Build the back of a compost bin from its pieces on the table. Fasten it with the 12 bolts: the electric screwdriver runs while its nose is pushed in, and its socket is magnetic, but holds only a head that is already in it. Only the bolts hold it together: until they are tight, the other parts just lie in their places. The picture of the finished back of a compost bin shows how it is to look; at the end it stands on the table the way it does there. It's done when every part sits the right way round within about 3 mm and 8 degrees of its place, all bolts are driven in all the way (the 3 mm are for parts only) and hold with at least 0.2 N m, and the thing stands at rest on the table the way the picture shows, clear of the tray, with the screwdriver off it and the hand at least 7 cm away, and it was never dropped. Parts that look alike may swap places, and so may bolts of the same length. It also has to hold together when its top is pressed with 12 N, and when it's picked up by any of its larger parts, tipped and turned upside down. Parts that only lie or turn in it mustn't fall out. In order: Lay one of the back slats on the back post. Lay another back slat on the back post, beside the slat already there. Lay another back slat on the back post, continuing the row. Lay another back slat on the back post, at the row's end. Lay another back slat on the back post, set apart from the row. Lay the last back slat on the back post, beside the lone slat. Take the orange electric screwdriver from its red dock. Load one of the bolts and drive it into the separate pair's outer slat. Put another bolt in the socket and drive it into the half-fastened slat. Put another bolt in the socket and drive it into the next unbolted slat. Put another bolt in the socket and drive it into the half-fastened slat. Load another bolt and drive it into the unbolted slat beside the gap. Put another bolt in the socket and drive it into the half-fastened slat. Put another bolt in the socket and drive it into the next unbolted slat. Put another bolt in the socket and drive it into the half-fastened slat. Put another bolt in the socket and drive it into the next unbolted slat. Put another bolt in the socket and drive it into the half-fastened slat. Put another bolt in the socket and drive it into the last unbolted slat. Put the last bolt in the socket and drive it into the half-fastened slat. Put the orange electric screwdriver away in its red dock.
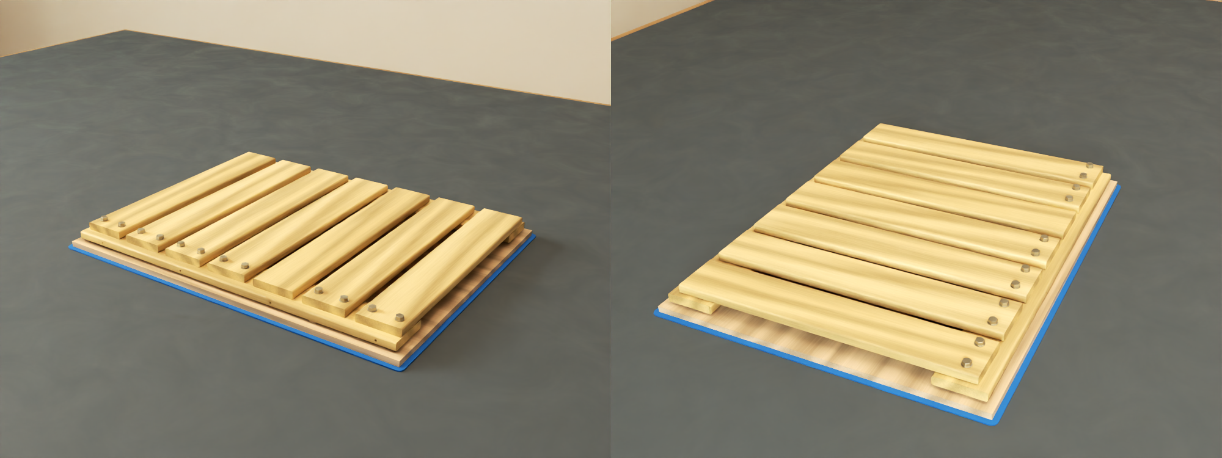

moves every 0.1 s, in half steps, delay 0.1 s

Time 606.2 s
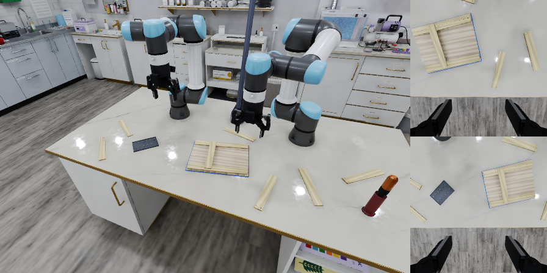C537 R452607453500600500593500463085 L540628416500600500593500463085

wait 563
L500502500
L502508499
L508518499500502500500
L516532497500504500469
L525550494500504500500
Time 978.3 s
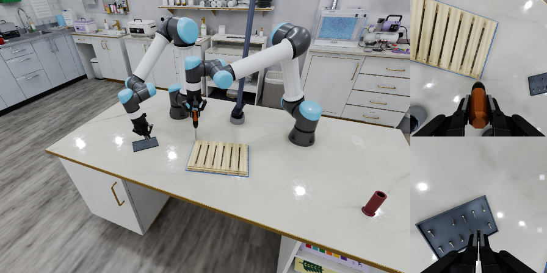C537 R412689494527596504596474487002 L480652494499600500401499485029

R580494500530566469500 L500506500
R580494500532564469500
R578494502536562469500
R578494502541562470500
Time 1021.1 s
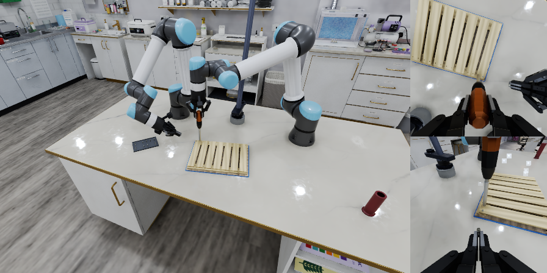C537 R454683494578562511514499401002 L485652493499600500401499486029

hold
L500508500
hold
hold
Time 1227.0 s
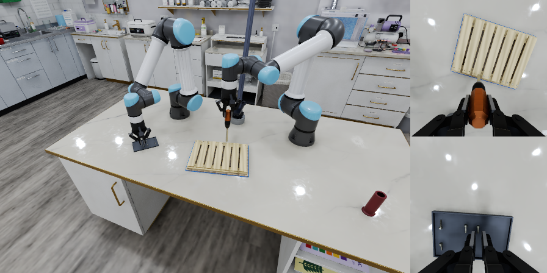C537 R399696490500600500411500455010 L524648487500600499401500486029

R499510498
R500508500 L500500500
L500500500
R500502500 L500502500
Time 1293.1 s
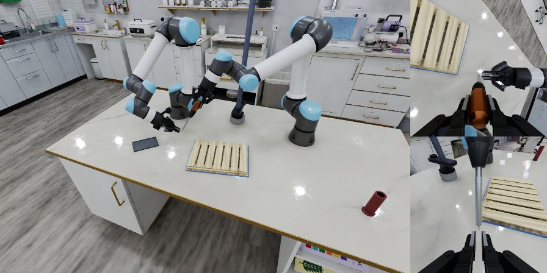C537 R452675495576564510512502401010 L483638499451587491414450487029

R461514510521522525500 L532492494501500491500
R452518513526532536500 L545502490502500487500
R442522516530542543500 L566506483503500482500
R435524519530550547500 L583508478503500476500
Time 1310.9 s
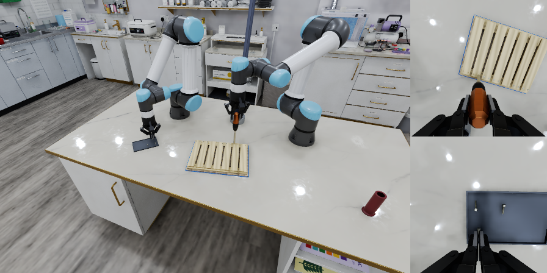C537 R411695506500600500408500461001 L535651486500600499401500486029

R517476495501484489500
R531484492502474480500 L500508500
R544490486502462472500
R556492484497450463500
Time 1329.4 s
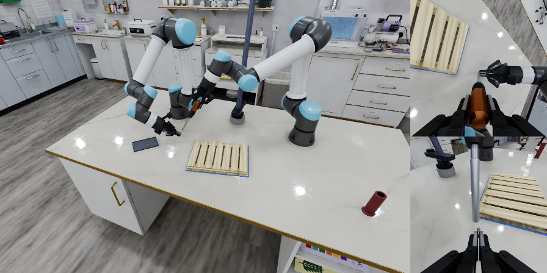C537 R454683494577562511514500401002 L482639499451587491414450487029

R503498501503500489500
R505498503504500480500
R508498506505500469500
R508496506505500463500
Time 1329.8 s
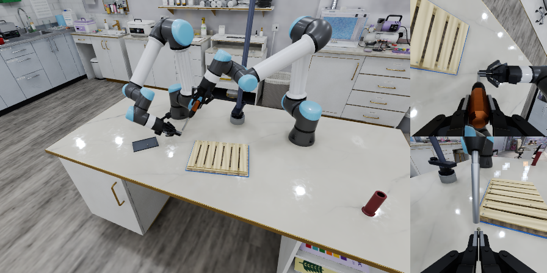C537 R455683495586550512514500401002 L482639499451587491414450487029

R505494503504500465500
R503494503504500473500
R503496501503500484500
hold
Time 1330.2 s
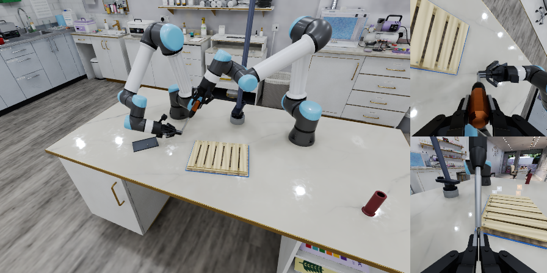C537 R456681495594533513514500401002 L482639499451587491414450487029

hold
R501498502
R503496501
R503496501
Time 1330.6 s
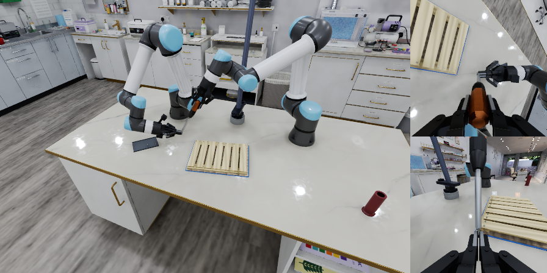C537 R456681495594532513514500401002 L482639499451587491414450487029

R504498501
hold
R504500501
R504500501499500504500
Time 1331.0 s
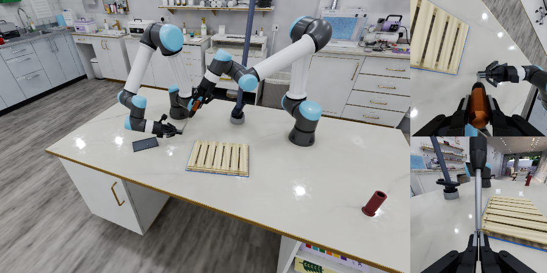C537 R457681495594532513514500401002 L482639499451587491414451487029

R502498499497500511500
R500494500498500520500
R500494500497500522500
R500494500496500520500
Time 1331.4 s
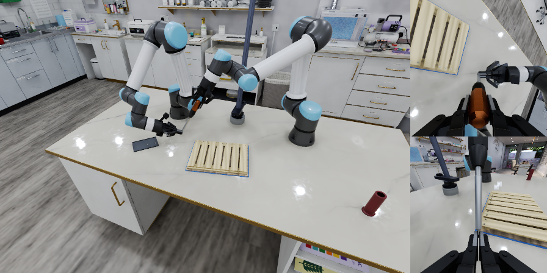C537 R457680495589544512514500401002 L482639499451587491414451487029

R503492501
R506492500
R506490500
R506490500
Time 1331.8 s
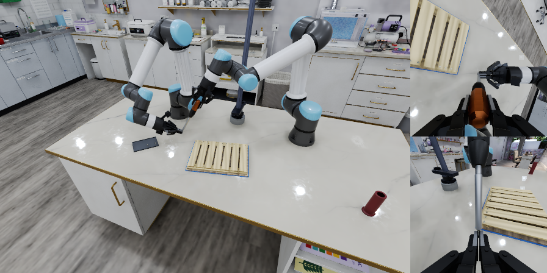C537 R457679496587548512514499401002 L482638499451587491414451487029

hold
R502498499
R497502499 L497504499
R497502499
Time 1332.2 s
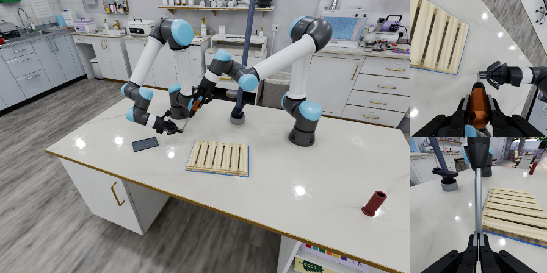C537 R457679496587548512514499401001 L482639499451587491414450487029

hold
hold
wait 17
R498500501
R498504501500500500504
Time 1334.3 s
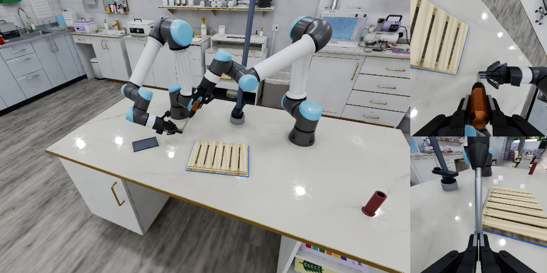C537 R457679495587548512514499401001 L482639499451587491414450487029

hold
hold
hold
hold
R496498499
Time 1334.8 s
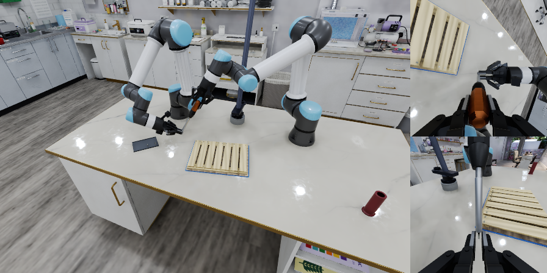C537 R457680495587548512514499401010 L482639499451587491414450487029

R489496497
R480492496 L503494501
R472488496503500501500 L507490502
R466490498509504508500 L511486501
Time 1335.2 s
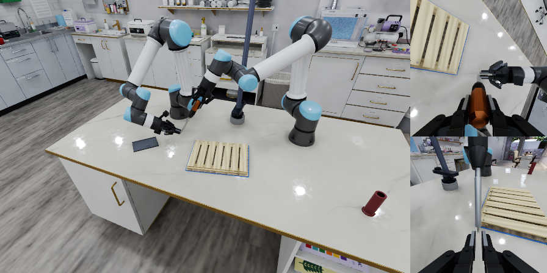C537 R453678495587549512514500401010 L483638499451587491414450487029

R465498496514510517500 L513484502
R460508498522516529500 L523488499501500496500
R447514498529524539500 L533496492501500491500
R436518497533534550500 L548502487503500489500
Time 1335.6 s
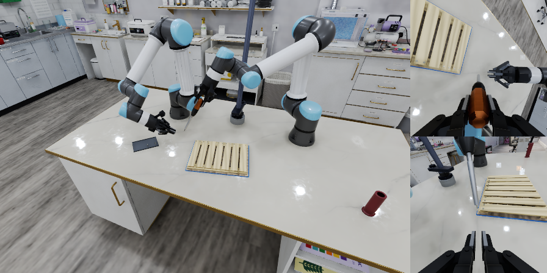C537 R443679494577563511500517402010 L488637499454588492413453487029

R431520495535542556500 L565506481501500483500
R426520492531550557500 L581510478502500479500
R424520493526552557500 L589512476503500476500
R421520496521556558500 L595512474504500473500
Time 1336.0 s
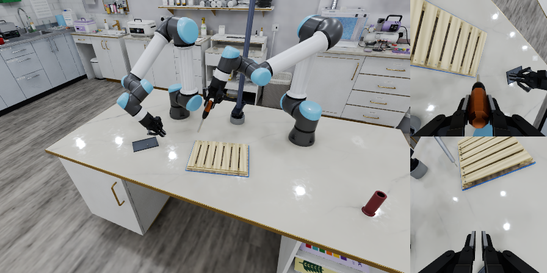C537 R427684493549587506456531416010 L504639494467594493407466486029

R421518496516558558500 L597510475504500473500
R425516495511556553500 L600508477504500472500
R436518495505552549500 L600506477504500472500
R449520497500544540500 L591508477502500474500
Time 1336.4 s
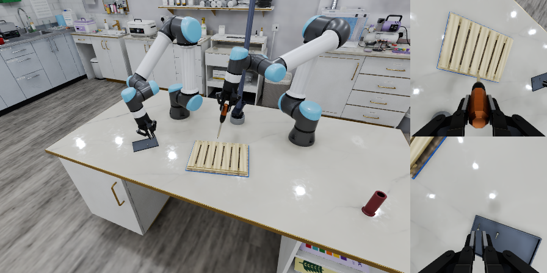C537 R411687492515599502418514445010 L526641489485599497402485486029

R461524498499532530500 L581510478503500478500
R477522499500518519500 L560516485503500482500
R489516499499508511500 L541522489500500487500
R498510501 L523522495499500492500
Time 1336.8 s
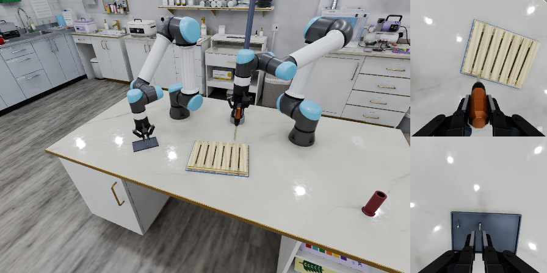C537 R405692492501600500408501460010 L539645485498600498401498486029

L510512499
L502504499
hold
hold
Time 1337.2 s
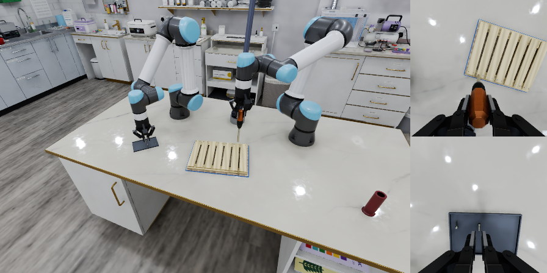C537 R405692492500600500408500460010 L541647485499600498401499486029

hold
hold
hold
R500500500500502500500
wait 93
R500504500 L502502499
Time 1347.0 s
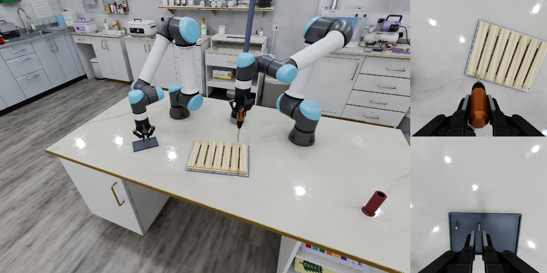C537 R405692492500600500408500460010 L541647485499600498401499486029

R498510501 L503504501
R498514501 L501504502
R500514500 L500502500
R500514500 L499502498
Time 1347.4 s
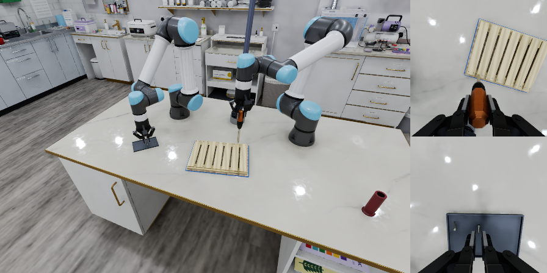C537 R405695492500600500408500460010 L541648485499600498401499486029

R500516500
R500514500 L500500500
R500510500 L500500500
R500506500
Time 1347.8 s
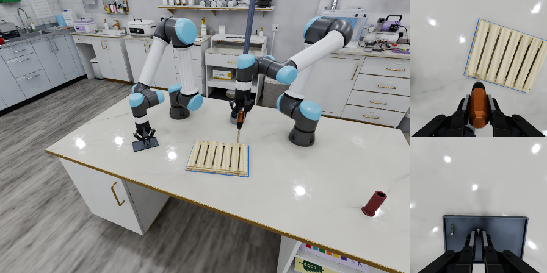C537 R405698492500600500408500460010 L541648485499600498401499486029

R500504500 L500500500
L500502500
L498504501
L498506501
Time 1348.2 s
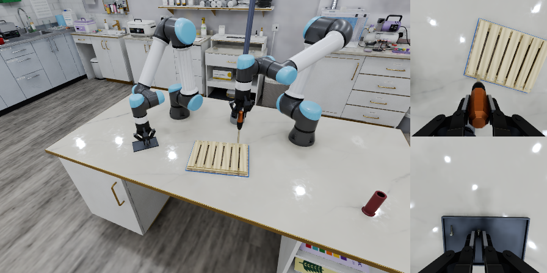C537 R405698492500600500408500460010 L541649485499600498401499486029

L500506500
L500504500
L500502500
hold
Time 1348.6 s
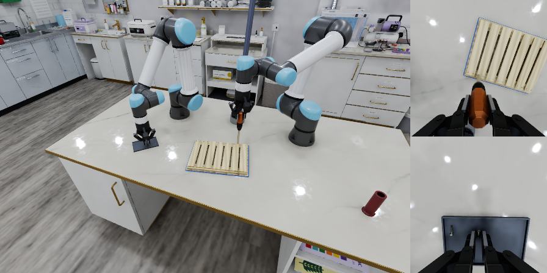C537 R405698492500600500408500460010 L541650485500600498401499486029

hold
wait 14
R500502500502500499495 L500500500
R500502500502500499495 L500502500
R500502500500500500494 L500504500
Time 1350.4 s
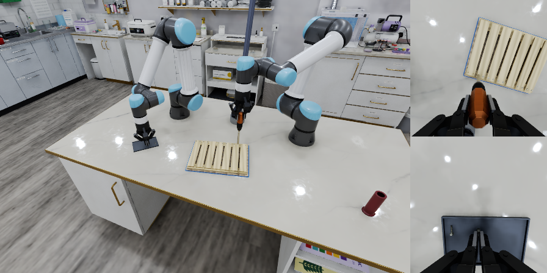C537 R405698492500600500408500460002 L541651485500600498401499486029

L500506500
L500510500
R500498500
R500490500 L500508500
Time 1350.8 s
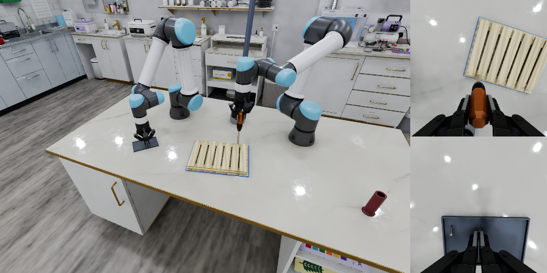C537 R405698492500600500408500460002 L541651485500600499401500486029

R502478499500498500500
R504468501
R511468501500492494500 L500506500499500503500
R520476502502484487500
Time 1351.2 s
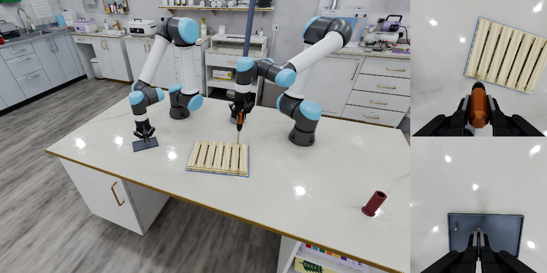C537 R406692492502600500409502458002 L541651485500600499401500486029

R534484502502472480500 L500508500
R549490503500460473500
R564492505497450463500
R577492505492444456500
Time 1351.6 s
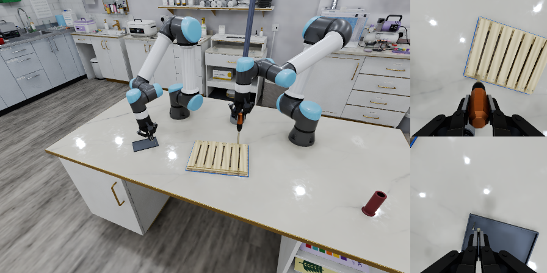C537 R417689493520598503427517434002 L541652485500600499401500486029

R581490504487440452500
R580488500482440449500
R582488499477442448500
R583486503473444448500
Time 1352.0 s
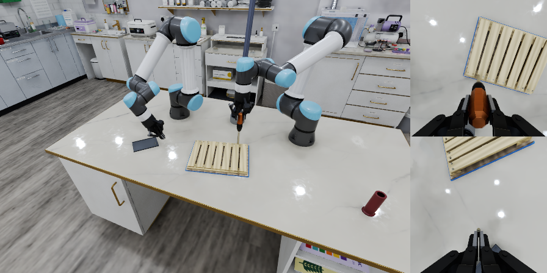C537 R435687493551586507471525407002 L541652485500600499401500486029

R576488503470452451500 L500508500
R568492502470460453500
R555492501475468462500
R545490502481478473500
